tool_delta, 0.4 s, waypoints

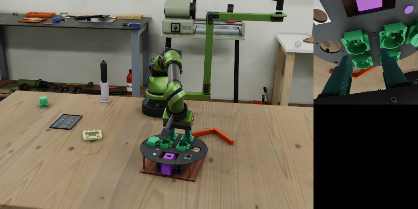R 87 600 1251, 13 87 48, -96 -1 29, 48. Camera 1466, 0 36 93, 100 -1 0

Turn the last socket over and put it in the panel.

R472657506486509471500
